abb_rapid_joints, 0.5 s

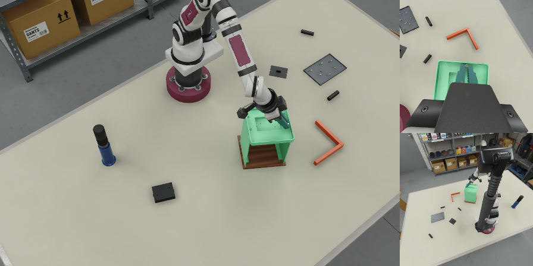R joints 8 22 105 24 57 -106, 435 56 961, 23 45 -86, 85 -53 -5, 6. Camera 899 -643 2135, -43 33 -84, 61 79 0
MoveAbsJ [8.1,22.3,105.0,23.9,57.5,-106.2], vmax, fine, tool0;
g_MoveTo 6.1;

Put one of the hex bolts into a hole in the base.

MoveAbsJ [8.1,22.5,105.3,24.4,56.9,-106.5], vmax, fine, tool0;
g_MoveTo 20.1;
